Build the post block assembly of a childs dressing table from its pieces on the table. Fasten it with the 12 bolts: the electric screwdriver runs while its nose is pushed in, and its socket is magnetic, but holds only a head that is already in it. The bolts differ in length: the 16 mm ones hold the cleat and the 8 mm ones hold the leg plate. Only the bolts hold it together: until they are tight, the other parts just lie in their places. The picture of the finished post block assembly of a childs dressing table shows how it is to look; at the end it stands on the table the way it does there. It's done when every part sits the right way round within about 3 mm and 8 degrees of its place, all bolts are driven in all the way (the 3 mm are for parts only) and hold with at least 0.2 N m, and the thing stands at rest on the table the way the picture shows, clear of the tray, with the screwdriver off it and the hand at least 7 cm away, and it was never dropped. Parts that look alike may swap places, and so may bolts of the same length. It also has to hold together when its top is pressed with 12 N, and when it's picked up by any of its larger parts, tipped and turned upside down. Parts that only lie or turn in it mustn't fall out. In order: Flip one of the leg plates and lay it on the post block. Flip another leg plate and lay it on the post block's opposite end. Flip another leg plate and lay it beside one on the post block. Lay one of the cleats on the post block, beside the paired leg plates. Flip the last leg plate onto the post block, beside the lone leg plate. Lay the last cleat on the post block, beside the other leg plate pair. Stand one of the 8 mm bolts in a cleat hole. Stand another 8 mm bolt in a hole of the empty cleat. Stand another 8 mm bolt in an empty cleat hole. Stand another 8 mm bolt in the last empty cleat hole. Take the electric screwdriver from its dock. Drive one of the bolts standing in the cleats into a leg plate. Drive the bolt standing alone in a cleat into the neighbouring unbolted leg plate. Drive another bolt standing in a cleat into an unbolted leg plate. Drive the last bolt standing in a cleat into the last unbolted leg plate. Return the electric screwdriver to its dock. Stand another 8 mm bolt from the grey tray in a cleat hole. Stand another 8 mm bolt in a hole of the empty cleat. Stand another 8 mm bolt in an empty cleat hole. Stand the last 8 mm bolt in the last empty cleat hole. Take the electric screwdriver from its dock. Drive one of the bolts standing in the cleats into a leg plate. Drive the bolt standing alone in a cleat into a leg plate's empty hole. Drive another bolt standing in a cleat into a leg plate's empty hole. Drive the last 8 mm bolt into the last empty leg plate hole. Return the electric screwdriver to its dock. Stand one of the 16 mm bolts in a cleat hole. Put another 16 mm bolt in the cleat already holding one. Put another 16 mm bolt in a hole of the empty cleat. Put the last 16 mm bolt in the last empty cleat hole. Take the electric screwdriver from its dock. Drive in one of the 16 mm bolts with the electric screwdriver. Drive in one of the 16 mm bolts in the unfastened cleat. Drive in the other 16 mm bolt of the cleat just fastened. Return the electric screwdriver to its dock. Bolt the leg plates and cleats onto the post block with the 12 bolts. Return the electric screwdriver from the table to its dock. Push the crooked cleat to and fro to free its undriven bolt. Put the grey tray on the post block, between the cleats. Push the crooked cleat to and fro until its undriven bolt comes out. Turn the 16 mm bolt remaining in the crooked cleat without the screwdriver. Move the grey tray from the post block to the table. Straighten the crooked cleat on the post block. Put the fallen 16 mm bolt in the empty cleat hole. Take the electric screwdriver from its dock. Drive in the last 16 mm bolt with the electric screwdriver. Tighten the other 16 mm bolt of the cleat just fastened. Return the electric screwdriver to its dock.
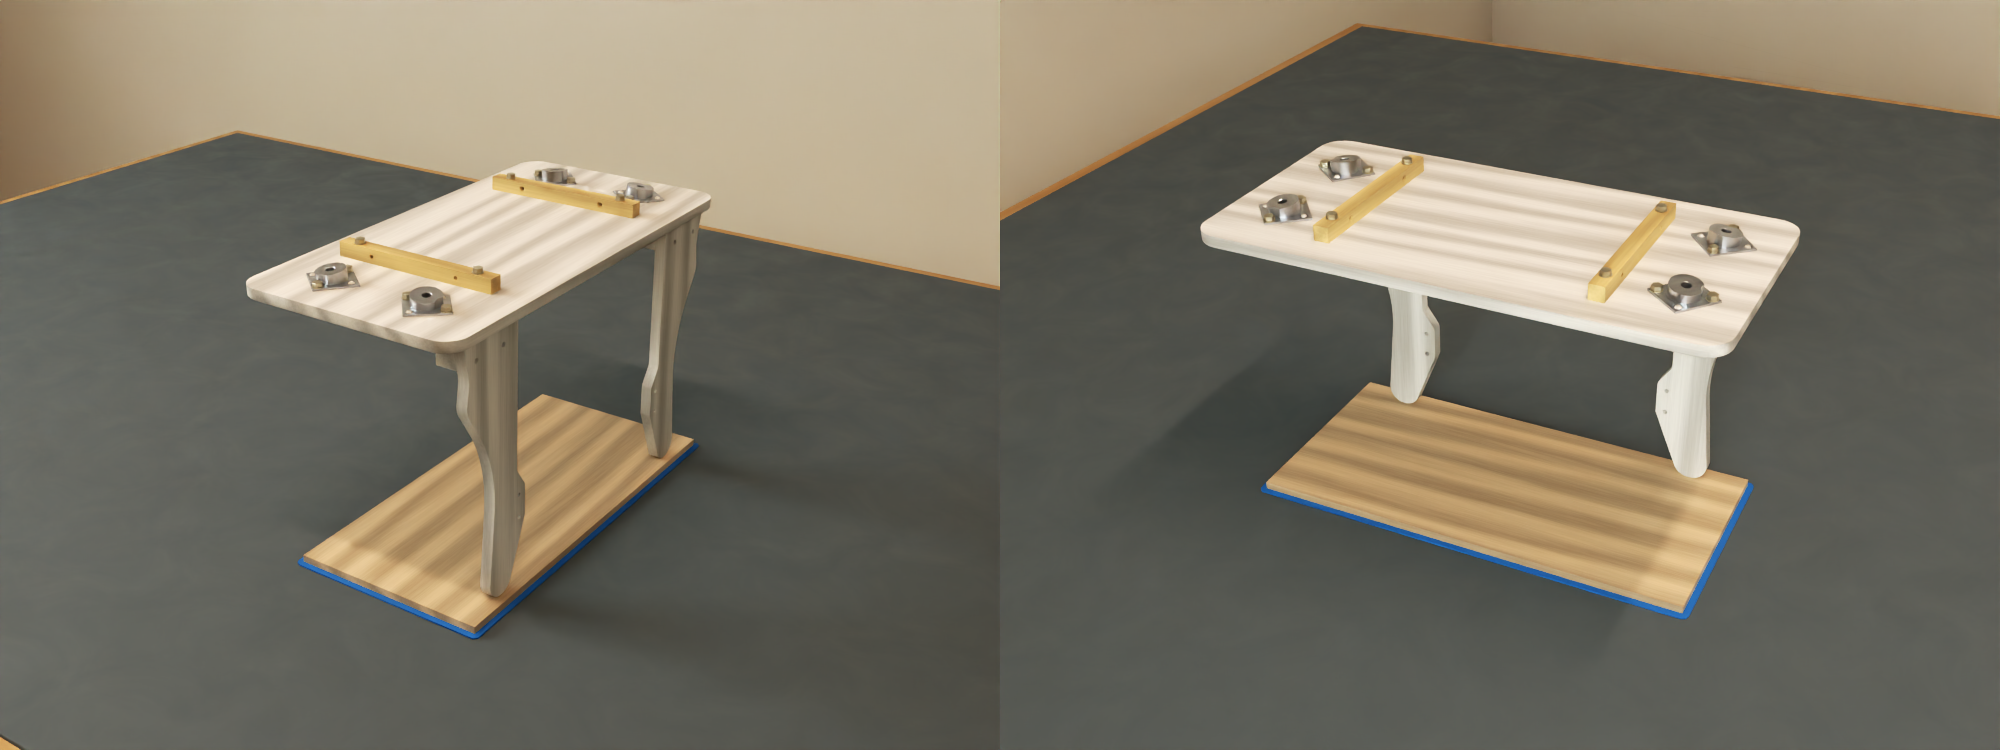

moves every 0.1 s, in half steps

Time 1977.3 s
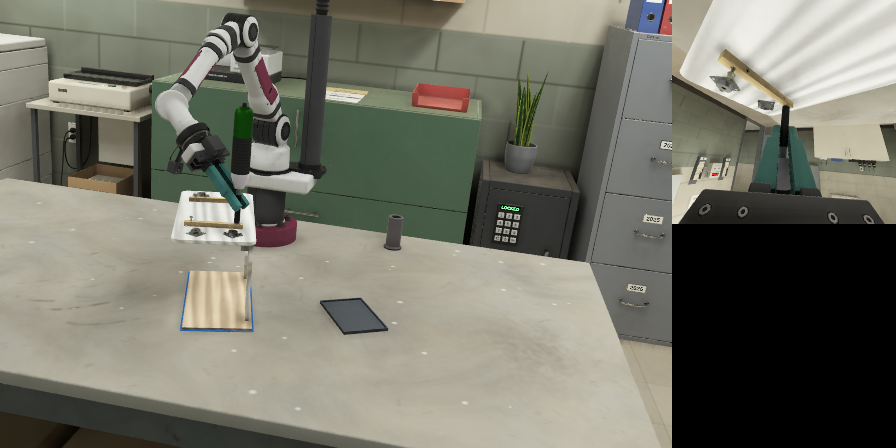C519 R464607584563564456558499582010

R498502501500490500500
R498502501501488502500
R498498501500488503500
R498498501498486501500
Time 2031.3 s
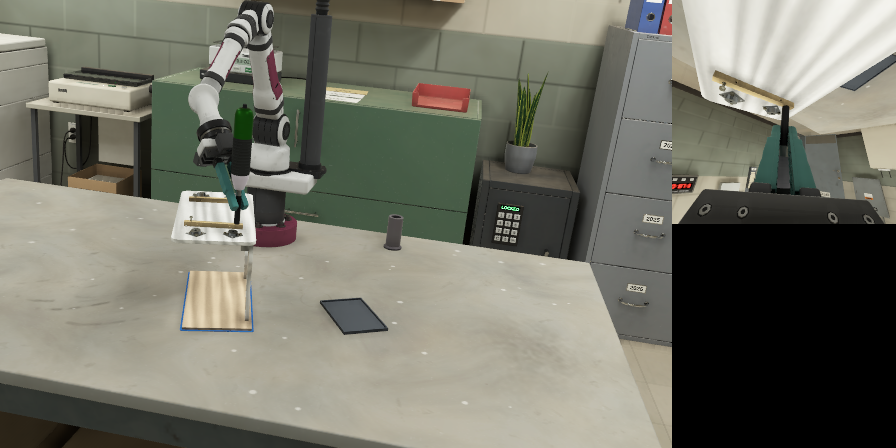C519 R463607583540568438584501555010

hold
hold
hold
hold
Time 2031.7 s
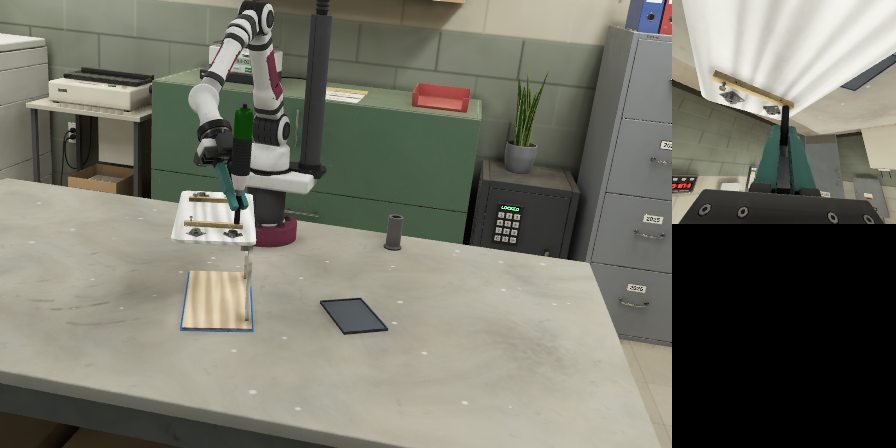C519 R463607583540568438584500555010

hold
hold
hold
hold
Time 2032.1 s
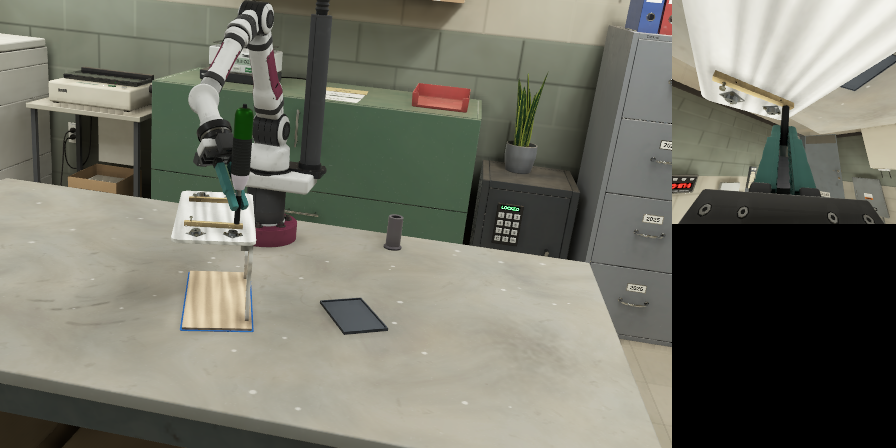C519 R463607583540568439584500555010

hold
hold
hold
hold
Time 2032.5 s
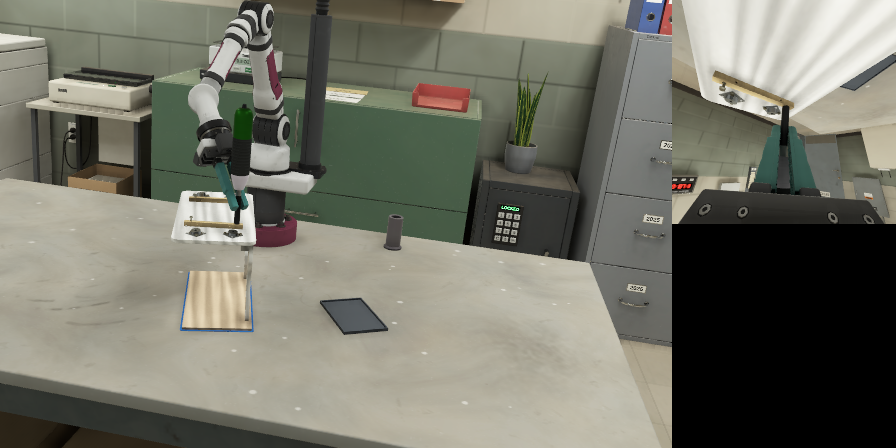C519 R463607583540568439584500555010

R502500499500492500500
R503500500500466500500
R504500502500440500500
R504500505499432498500
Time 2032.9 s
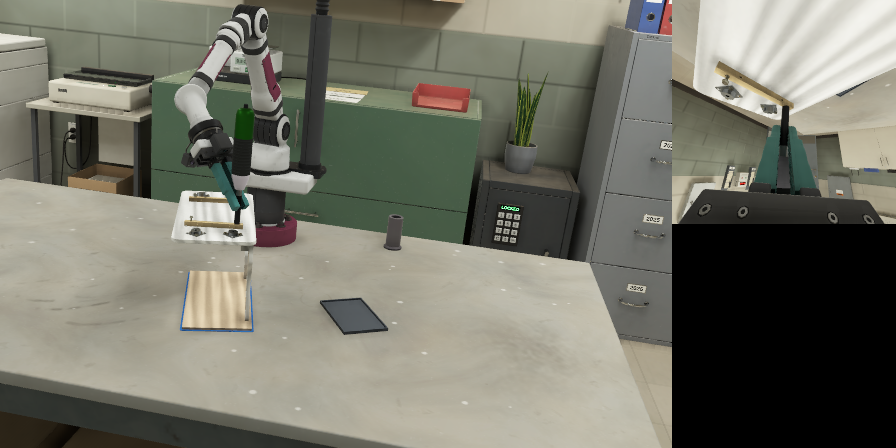C519 R463607584553568450569500573010

R504500505497430500500
R504500505498430501500
R501502504500438500500
R501502502497466500500
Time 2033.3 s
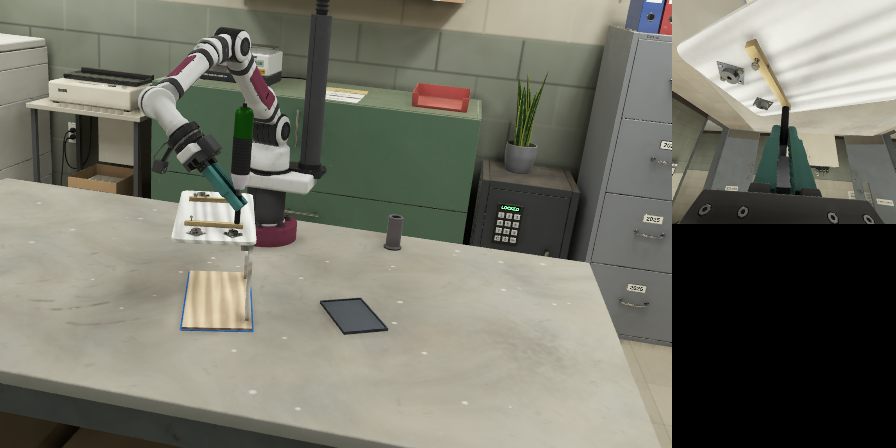C519 R464607585571568482526499597010

R500502500497490500500
R502502499500498500500
R502500499
hold
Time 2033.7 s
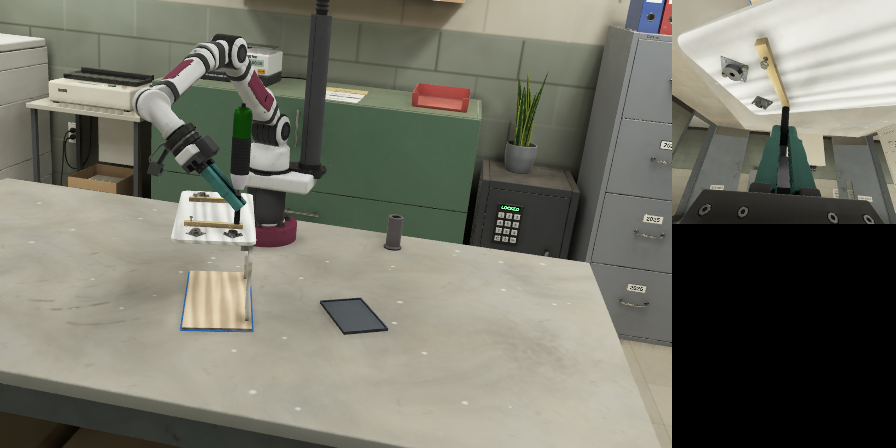C519 R463607585572568485521499598010

hold
hold
hold
hold
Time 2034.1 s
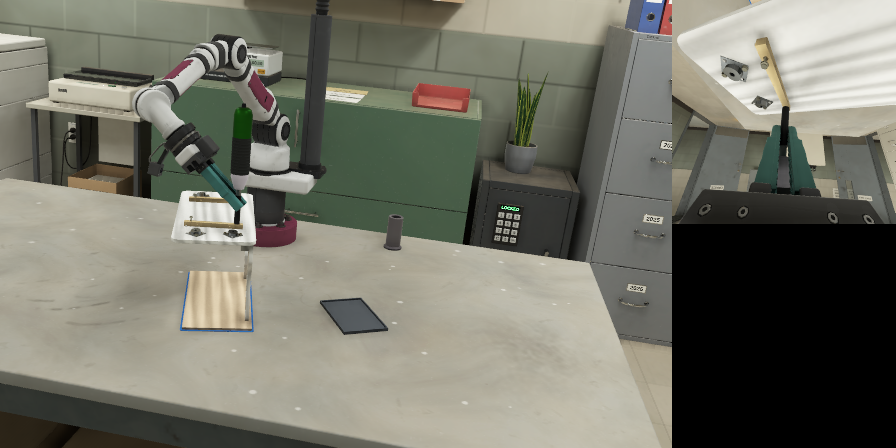C519 R464607585572568485521499598010

hold
hold
hold
hold
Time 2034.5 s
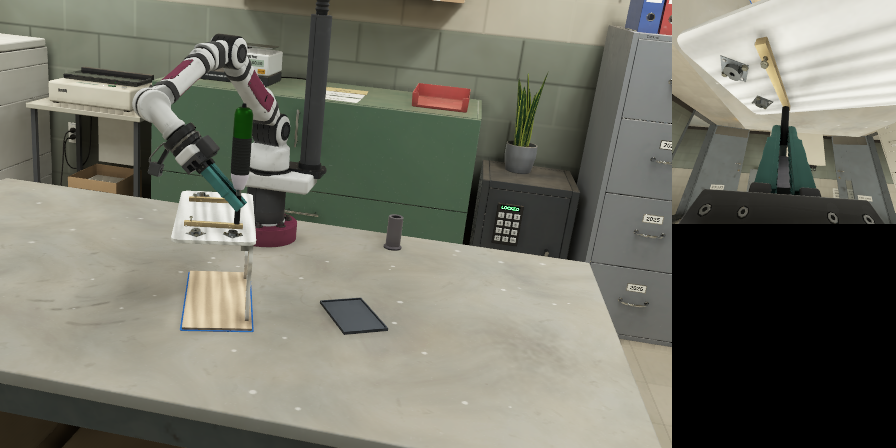C519 R464607585572568485521500598010

hold
hold
hold
hold
